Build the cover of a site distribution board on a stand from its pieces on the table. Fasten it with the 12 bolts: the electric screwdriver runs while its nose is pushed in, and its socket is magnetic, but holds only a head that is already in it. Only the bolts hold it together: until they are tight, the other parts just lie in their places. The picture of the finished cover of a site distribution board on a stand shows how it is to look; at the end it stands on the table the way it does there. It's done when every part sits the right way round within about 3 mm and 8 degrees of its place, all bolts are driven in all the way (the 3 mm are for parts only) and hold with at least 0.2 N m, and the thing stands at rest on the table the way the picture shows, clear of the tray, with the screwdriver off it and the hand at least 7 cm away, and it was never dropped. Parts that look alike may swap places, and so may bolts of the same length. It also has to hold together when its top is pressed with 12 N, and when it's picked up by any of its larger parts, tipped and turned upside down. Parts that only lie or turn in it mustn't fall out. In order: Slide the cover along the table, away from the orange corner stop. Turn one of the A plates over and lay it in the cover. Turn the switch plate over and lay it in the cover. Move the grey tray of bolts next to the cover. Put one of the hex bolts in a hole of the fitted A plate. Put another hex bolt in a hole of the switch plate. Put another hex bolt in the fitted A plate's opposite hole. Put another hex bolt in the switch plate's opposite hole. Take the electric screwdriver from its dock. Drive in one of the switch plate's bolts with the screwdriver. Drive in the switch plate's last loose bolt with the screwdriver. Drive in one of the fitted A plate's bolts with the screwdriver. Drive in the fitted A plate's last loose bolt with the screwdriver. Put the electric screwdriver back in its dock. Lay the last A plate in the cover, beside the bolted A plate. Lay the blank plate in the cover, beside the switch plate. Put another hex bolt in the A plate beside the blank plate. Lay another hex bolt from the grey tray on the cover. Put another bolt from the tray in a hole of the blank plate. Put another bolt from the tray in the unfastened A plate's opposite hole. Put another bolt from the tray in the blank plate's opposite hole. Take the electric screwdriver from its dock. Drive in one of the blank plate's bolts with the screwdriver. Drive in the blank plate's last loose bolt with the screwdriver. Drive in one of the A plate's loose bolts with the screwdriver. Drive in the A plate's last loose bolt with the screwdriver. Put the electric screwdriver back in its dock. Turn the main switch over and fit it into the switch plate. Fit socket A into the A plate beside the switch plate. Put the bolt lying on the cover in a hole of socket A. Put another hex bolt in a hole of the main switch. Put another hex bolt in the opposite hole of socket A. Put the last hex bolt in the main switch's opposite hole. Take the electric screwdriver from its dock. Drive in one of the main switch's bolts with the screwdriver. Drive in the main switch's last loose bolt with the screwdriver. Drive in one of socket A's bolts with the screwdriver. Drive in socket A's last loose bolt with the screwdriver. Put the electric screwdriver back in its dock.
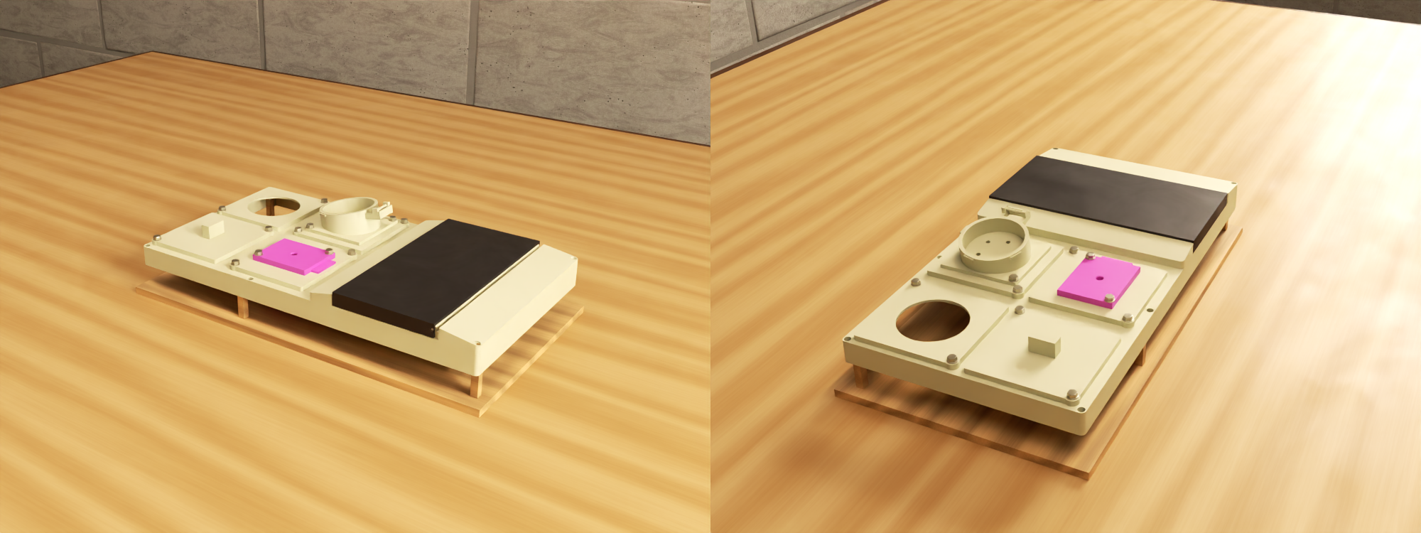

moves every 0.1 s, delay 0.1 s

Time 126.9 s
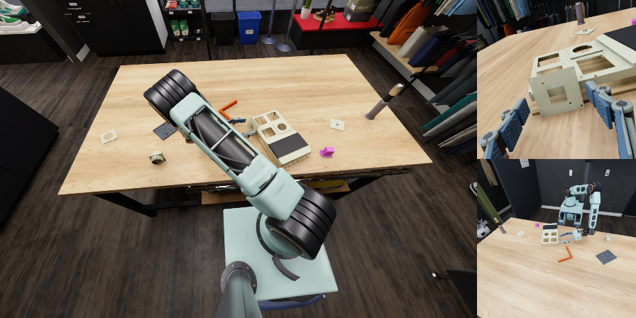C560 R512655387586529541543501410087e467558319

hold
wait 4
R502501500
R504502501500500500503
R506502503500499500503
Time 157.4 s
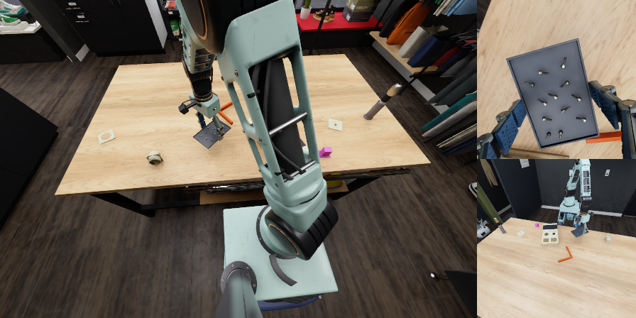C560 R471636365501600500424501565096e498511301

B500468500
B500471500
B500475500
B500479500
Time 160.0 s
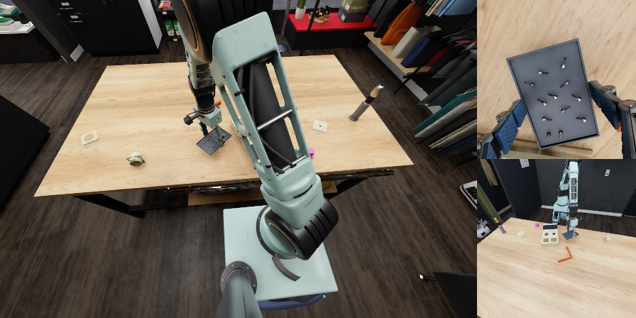C560 R472652365501600500424501565096e495517309

R501516499
R501509499
R500503499
R500499500
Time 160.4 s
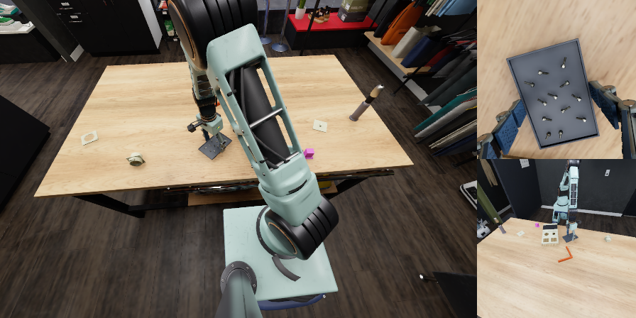C560 R472661365501600500424501565096e493522313

hold
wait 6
R500498499
R500499499
R500500499
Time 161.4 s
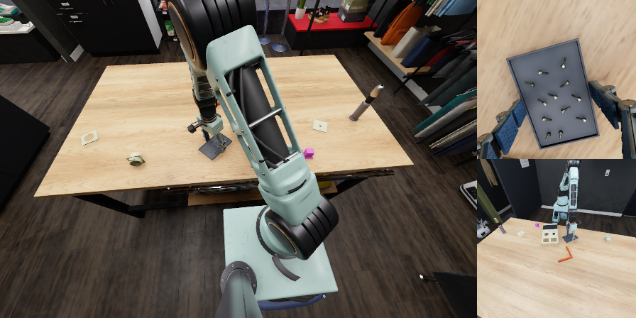C560 R472662365501600500424501565096e493522314

R500500499
R500500499
R500500499
R500497500
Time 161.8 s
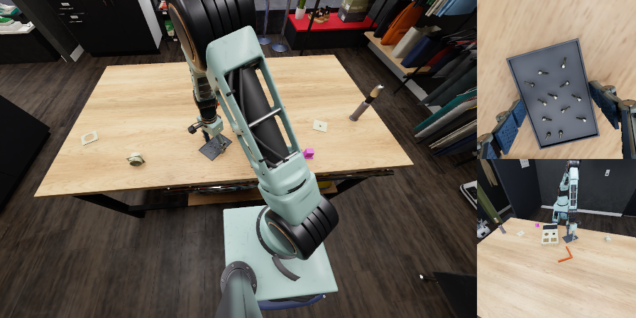C560 R472663365501600500424500565096e492523314

hold
hold
hold
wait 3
R500500499500500500514
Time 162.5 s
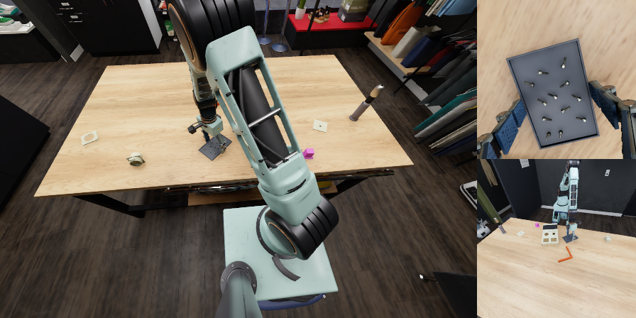C560 R472663365501600500424501565096e492523314

hold
hold
hold
R500500500
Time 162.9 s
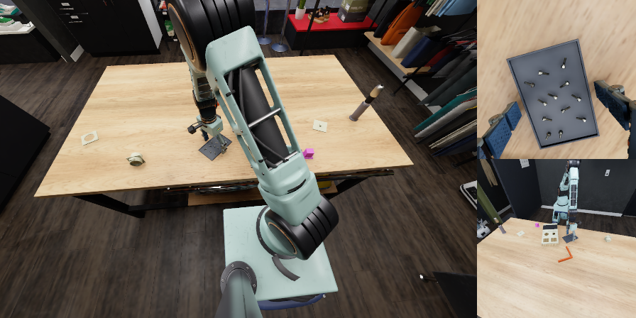C560 R472663365501600500424500565110e492523314

R500494500
R500486500
R500478500
R501474500
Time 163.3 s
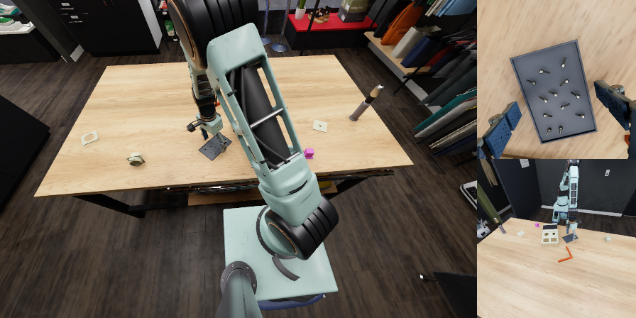C560 R472659365501600500424500565110e493521313

R501477500
R500482500
R499490501
hold
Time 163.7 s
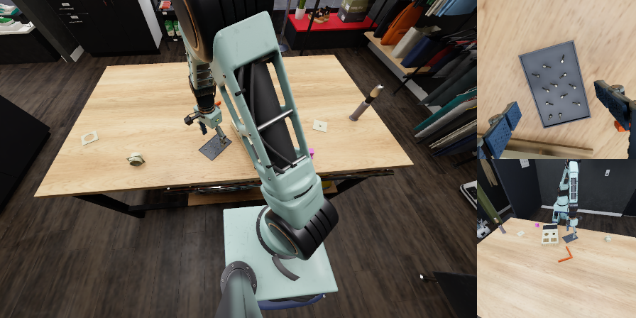C560 R472650365501600500424500565110e496516308

R500500500
hold
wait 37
R500499500
R500497500500499500500
